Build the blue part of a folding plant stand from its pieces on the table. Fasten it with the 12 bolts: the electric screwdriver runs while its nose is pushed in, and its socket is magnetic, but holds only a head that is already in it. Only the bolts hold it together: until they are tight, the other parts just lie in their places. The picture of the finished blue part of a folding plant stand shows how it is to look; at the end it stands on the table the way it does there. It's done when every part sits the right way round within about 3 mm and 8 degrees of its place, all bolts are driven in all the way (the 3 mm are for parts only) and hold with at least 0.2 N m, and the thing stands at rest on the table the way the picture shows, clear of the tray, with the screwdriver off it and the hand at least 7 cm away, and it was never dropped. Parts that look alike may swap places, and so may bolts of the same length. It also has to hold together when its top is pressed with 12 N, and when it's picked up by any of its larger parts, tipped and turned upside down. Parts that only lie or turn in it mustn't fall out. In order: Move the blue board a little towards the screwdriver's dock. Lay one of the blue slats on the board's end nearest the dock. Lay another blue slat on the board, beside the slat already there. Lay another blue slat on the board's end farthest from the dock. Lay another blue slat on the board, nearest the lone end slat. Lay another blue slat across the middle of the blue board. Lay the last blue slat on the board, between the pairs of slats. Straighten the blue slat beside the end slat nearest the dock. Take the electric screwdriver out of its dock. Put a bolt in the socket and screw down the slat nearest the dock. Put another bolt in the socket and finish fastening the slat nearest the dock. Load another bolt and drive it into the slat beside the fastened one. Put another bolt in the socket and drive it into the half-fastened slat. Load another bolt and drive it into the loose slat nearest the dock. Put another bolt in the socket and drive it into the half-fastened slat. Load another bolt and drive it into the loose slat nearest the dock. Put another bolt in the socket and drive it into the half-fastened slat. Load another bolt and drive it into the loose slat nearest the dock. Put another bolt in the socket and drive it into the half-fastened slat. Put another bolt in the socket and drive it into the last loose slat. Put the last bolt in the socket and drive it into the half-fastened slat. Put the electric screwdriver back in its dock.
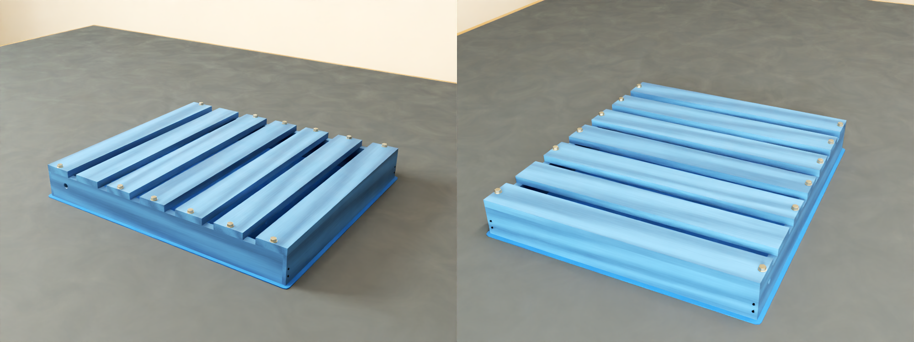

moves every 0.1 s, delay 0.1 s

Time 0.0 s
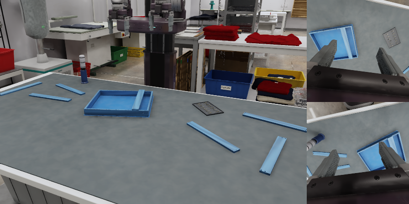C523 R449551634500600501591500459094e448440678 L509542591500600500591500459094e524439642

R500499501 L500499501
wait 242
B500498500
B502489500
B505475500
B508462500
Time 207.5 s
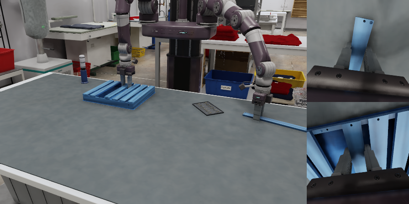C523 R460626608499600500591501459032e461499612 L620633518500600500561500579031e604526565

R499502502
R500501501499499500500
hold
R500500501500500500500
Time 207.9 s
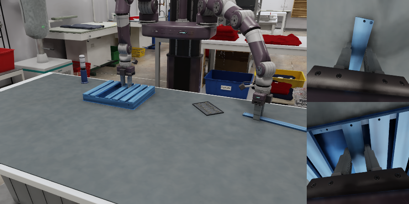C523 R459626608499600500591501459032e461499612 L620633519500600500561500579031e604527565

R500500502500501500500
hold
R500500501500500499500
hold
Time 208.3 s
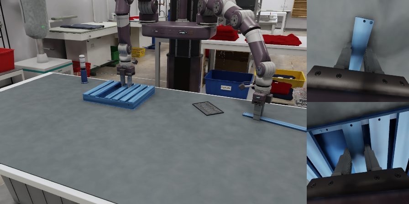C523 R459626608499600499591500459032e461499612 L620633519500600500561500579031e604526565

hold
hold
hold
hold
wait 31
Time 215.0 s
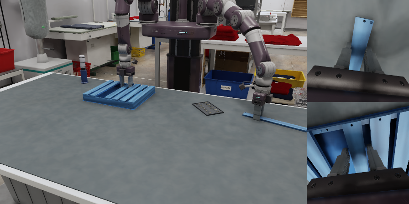C523 R459626608500600500591500459035e461499612 L620633519500600500561500579031e604527565

R500497501 L500496501
R500495501 L500492501
R499493501 L499488500499501500500
R498490499499499501500 L494486496496502499500
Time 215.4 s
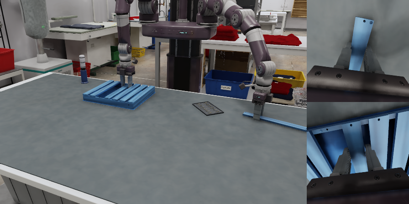C523 R460625608500600500591500459036e461498612 L620631518500600500561500579031e604523565

R496488496498497501500 L488486491493503498500
R491487489495493503500 L481487484489505496500
R487487483492490504514 L473488479485508495500
R482488475490486507500 L465486475481510495500
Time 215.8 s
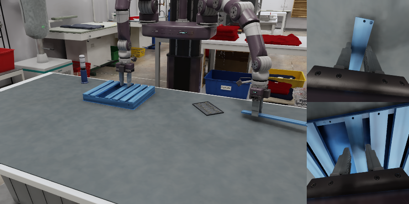C523 R457620604496600494594501466036e461493614 L613626513504599486567508574031e598514563

R477489469488483510500 L460485474477511495500
R475491466487481512500 L457483477476511496500
R475494465486480513500 L455480481477510497500
R476495465487481514500 L452478487479510499500
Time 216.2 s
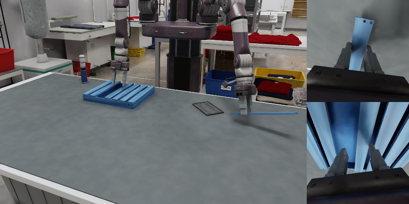C523 R447616589486595474599512491050e459493615 L596619502506588453579525557031e586507563

R478494465487482515500 L452477493480510501500
R483493465486481515500 L451478498483510506500
R489492465485480513500 L449480503487512511500
R497491465483480510500 L448481508491514515500
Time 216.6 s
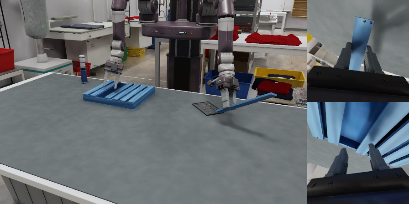C523 R439614575478586453594531513050e458496615 L577611499497574433584539538031e579504565

R505490466483479507500 L449482512494513516500
R511488467483479505500 L450484517497512517500
R516486470482479503500 L451486521500513518500
R522485475482478502500 L452486525502513518500
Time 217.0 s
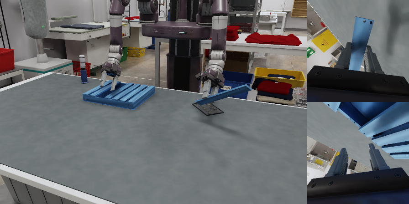C523 R441609558489566426580550533050e454504615 L552602505464562430576563517031e573500566

R527484480483477501500 L454486529504513518500
R530483486484476499500 L458485533506513518500
R532483491484476498500 L461484536507513518500
R534483498484476497500 L464484538509513518500
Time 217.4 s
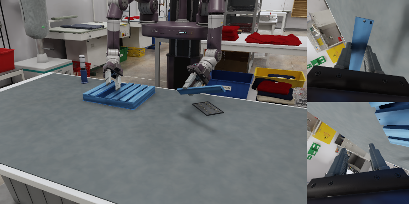C523 R453602549517546413566560545050e452509616 L532596518437553444559580509031e570497567

R535483504485476496500 L466484540510513517500
R535484511487475495500 L469482542512513516500
R534484517488475494500 L472481544513514516500
R532485524489474493500 L475480546514514515500
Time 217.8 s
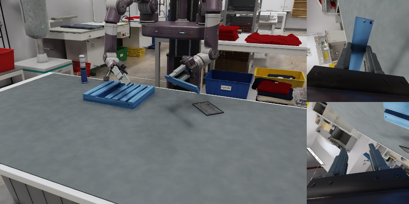C523 R467595551550526417552568553050e449515617 L517588536416543466540590515031e568496568

R530486529491474492500 L479479548516514514500
R527486533492475492500 L482478549517515513500
R525487536493475492500 L486478549518515512500
R523490531495478493500 L490477549519515511500
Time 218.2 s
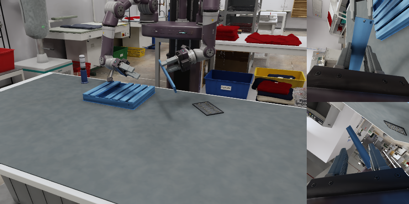C523 R480589564579509439538571560050e447519618 L508579557405530493526591531031e565493569

R520492523497483494500 L492476549520516510500
R518494515498489496500 L496475548520516509500
R515497507499493498500 L500475546520516508500
R511498502 L502478541519514507500
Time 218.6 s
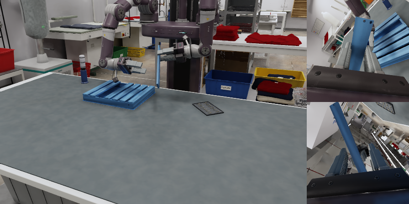C523 R488586572591501458529571564050e449521616 L505568579403514522524582552031e562491570

R507499500 L502481533516512506500
R504499500 L502486524511509504500
L502492515506506502500
R501499501 L501496508503503501500
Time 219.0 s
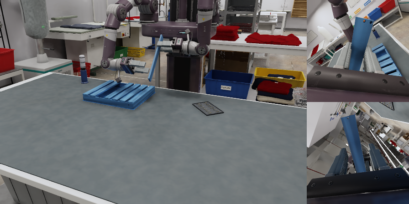C523 R491586572591500459528571565050e450521615 L506561591408501538527571565031e560492570

hold
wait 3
L501499501
hold
hold
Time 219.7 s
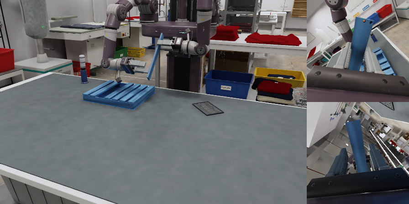C523 R491586572591500459528571565050e450521615 L506560593408500540528570565031e560492570

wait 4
R501500501
R503500500
R506499499
R509498497500500499500
R512498496
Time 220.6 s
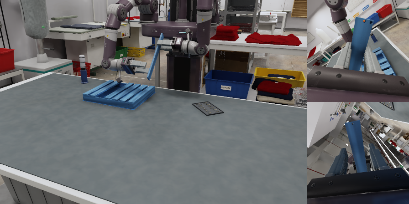C523 R492586571591500459529571565050e452521614 L506560593408500540528570565031e560492570

R515498495
R514498496500499500500
R510499497
R506499498
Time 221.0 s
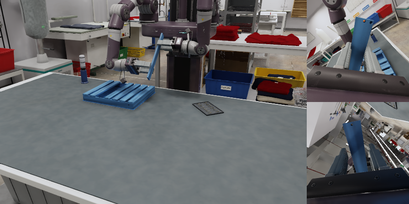C523 R498585569592500460528570565050e456521612 L506560593408499540528570565031e560492570

R503499500
R501499501
hold
R500499501500500500472
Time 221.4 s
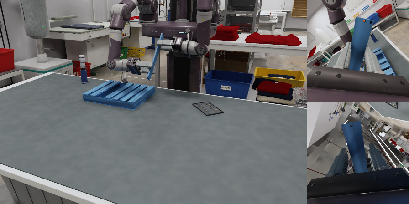C523 R499585568592500460528570565050e456521612 L506560593408500540528570565031e560492570

hold
hold
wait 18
L500500501500500500518
hold
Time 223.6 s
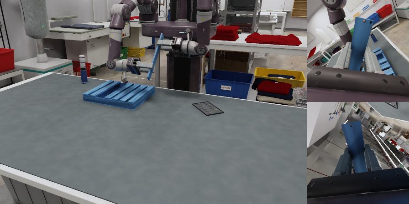C523 R499585568592500460528570565032e456521612 L506560593408499540528570565031e560492570

hold
L501499501
L502499501
R500499501 L503499500
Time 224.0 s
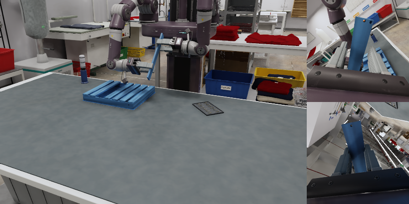C523 R499585568592500460528570565032e456521612 L506560593408499540528570565049e560492570

R499499502 L506499498
R498499502500501500500 L510500497
R496500502500503500500 L512501494498499500500
R494501504501506501500 L512503489496497500500
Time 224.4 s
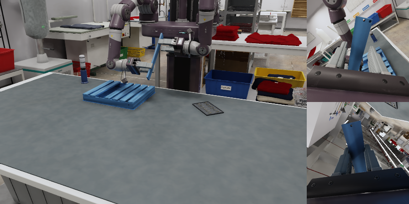C523 R498585569591500459529570565032e455521612 L509561591408500540528570565049e564492569

R492502505502510503500 L510506484493495499500
R490504505502515505500 L507509479489493497500
R488506506503519506500 L503512473485490496500
R486507507505522506500 L500515467481487494500
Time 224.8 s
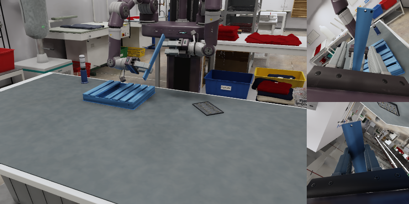C523 R494587570582506443537571560032e453516616 L513564582405507531524578557049e570492568

R484508508506524507500 L499517464479486493500
R483509510508524507500 L501517462478485492500
R482510511509523507500e501489503 L504516461478485490500
R481510511510522506500 L508516462479486488500
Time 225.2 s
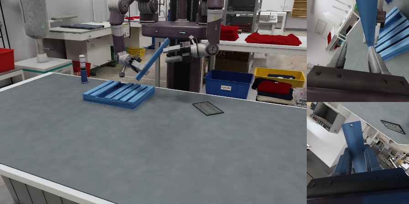C523 R487591574555521419550569552032e453510619 L513572566403523505523591535049e571490569

R481511512512521506500 L512517462480487486500
R481511513513521505500 L516517463481487485500
R481511515515521504500 L519516463482487484500
R481512516516520504500 L523516464483488482500
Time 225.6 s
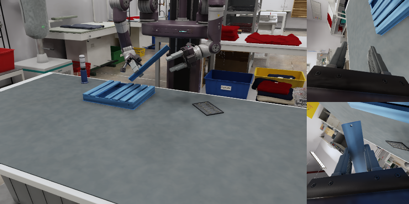C523 R478597580525541412561564547032e457505619 L519580549411539478537592513049e572488570

R480512517517519503500 L527516466484489480500
R480512518518520502500 L531516467485489479500
R481511518518520500500 L535515470488489478500
R482511519519519499500 L540515474490490476500
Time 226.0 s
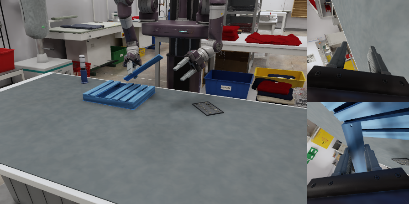C523 R469602588498563423572554543032e463498617 L531587533430554454561579500049e573487571

R483510519518519497500 L543514479492491475500
R484510518517520495500 L545513482495491474500
R485509516516520493500 L546513489499491474500
R486508516514520491500 L546512496502492474500
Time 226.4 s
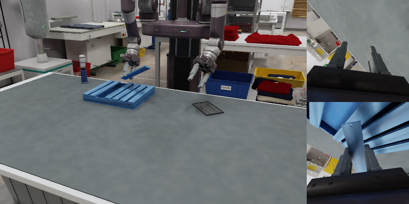C523 R462607596483582446586539532032e466492615 L550594523460569440586551502049e575485572

R487507515513520489500 L544512504506494475500
R488507514511520488500 L540512513511495478500
R489507513510520489500 L533511522516497482500
R489506513510521489500 L525510530521500487500
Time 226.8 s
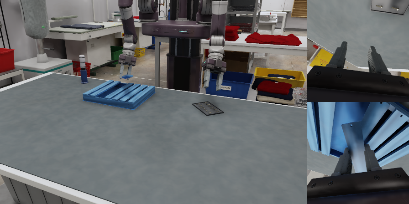C523 R456611603484593468598519509032e461488616 L569599526491585447597518513049e575483573

R490506514510521490500 L517508536523502493500
R490506514511521490500 L512504540524502496500
R491506513510520491500 L510501540523502497500
R492507512509517493500 L507498535520502499500
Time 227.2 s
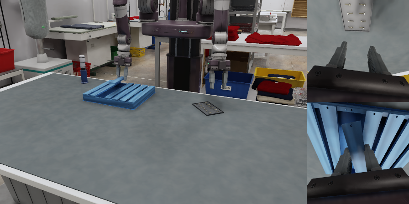C523 R452614609493599487598505479032e455488617 L576602541499598479599504513049e577479574

R494509509507513495500 L506497527516502500500
R496510507505510496500 L504497518510501500500
R497510504503506498500 L502499511506501500500
R499509503501503499500 L500499505
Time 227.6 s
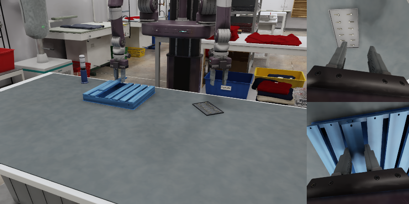C523 R449619612499600498592500461032e452492617 L579602551500600498599501511049e579478574

R500507502
R500504500
R500502501
R500500501
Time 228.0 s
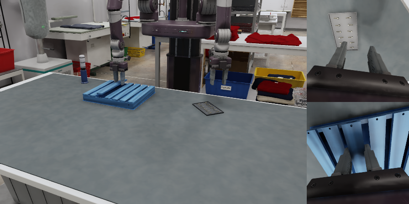C523 R449622613500600499591500459032e451495617 L578602552500600500599500511049e579478574

hold
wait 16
R500501501
R500504500
R500505500
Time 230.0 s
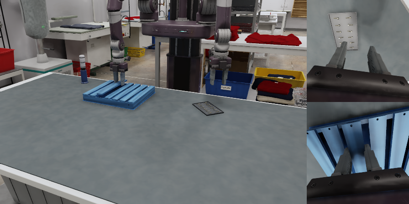C523 R449623613500600499591500459032e451496617 L578602552500600500599500511049e579478574

R501506500
R501505501
R500503501
R500502501
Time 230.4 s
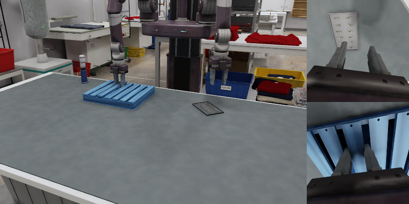C523 R449625612500600499591500459032e451498616 L578602552500600500599500511049e579478574

R500502501
R500502501
R500501500
hold
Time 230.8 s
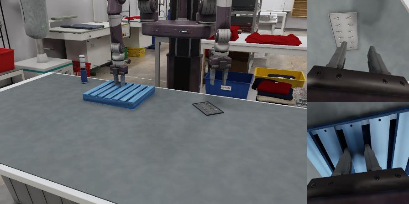C523 R449626612499600499591500459032e451499616 L578602552500600500599500511049e579478574

R501500500500499500500
R501500501500500500500
R500500501500501500500
hold
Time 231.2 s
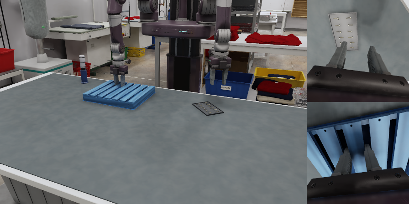C523 R449626612499600499591500459032e451499616 L578602552500600500599500511049e579478574

R500500501499500500500
hold
hold
hold
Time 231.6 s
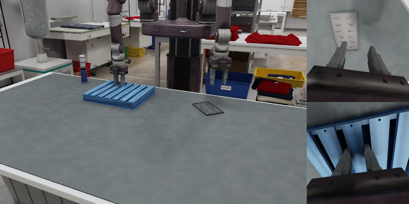C523 R449626612499600499591500459032e451499616 L578602552500600500599500511049e579478574

hold
hold
hold
hold
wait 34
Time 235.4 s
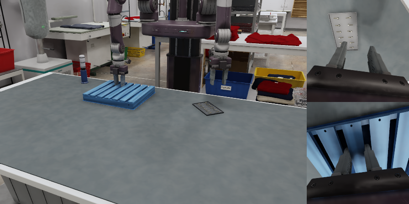C523 R449626612499600498591500459032e451499616 L578602552500600500599500511049e579478574

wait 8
R501500501500499500515
R501500501500499500504
R500500501500500500500
R500499501
R500498501
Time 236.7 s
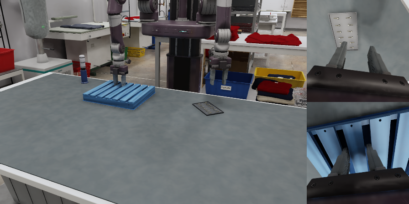C523 R449626612499600499591500460041e451499616 L578602552500600500599500511049e579478574

R500495501500500500505
R500493501
R499491502
R497488503
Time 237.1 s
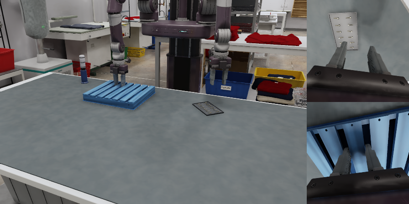C523 R449624613499600499591500460036e451497617 L578602552500600500599500511049e579478574

R492486506
R486484511501499500534
R480481516501498500500
R474479519500498500500
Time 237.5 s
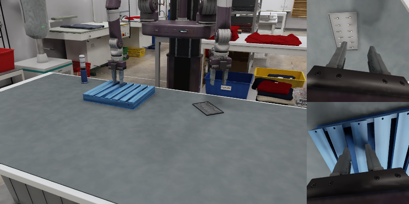C523 R444618616499600499592500460062e447490622 L578602551500600500599500511049e579478574

R469478522500498500500
R467477523501497500500e485480532
R467475522501496500500e490481534
R467474522500497500500 Le499500498
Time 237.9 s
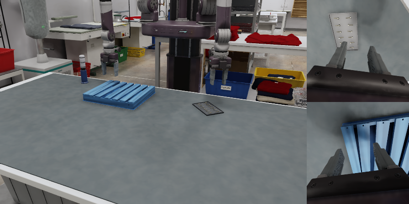C523 R431608626499600500593501464070e440481635 L578602552500600500599500511049e579478575

R467473521500497500500e491480530
R468474522500496500500
R470472522501495500500
R471469520501495500500
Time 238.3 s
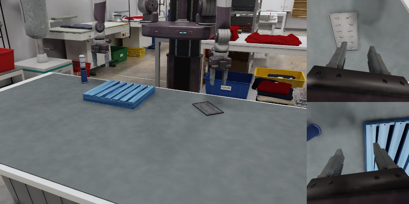C523 R417596635499600498595500470070e437472648 L578602552500600500599500511049e579478574

R471470520501495500500
R471472521501495500500
R469475522501493500500
R466479523500492500500
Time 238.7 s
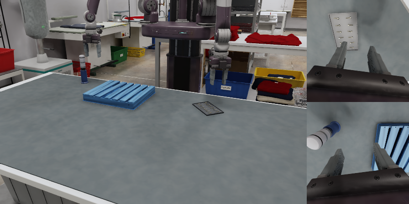C523 R404584644500600499598500478070e436465658 L578602552500600500599500511049e579478574

R467486523500492500500
R470493521501493501500
R476500517501494501500
R483506513500496500500
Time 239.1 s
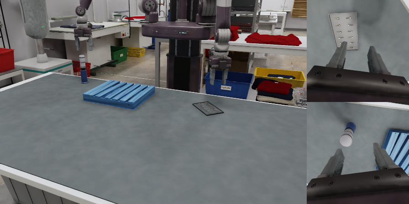C523 R390579653500600499599500489070e431467664 L578602552500600500599500511049e579478574

R490509508500497501500
R496510504
R500508501
R501504500
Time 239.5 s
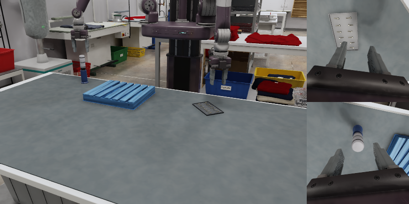C523 R386583656500600499600500493070e428471665 L578602552500600500599500511049e579478574

R501502500
hold
hold
hold
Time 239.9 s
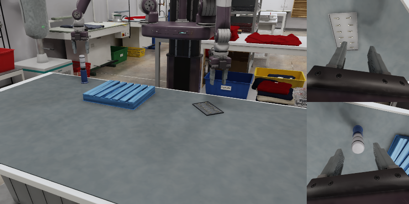C523 R386584656500600499600500493070e428472665 L578602552500600500599500511049e579478574

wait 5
R501501501
R501504501
R501509500
R501514500
R501518500
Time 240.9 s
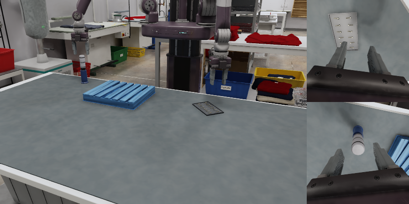C523 R386587656500600499600500493070e426475664 L578602552500600500599500511049e579478574

R501521501500500500500
R501520501
R501518501
R501514500
